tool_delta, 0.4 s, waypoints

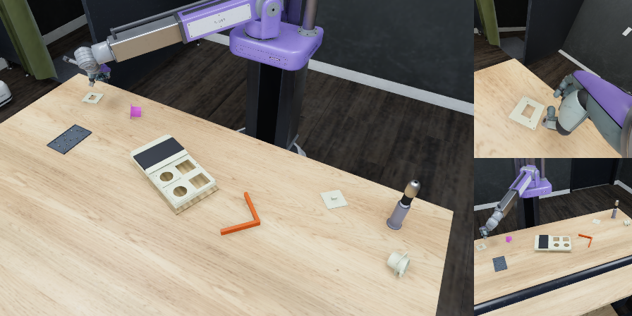R -598 926 1378, -27 96 7, 23 0 97, 7, tips 18 29 104, 18 66 105, 6 37 87, -8 31 78, -18 32 70. Base. Camera 1021, 1 71 71, 100 -1 0

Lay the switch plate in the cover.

R514521569500501500499t500500500i500500500m500500500r500500500l500500500 B500500500
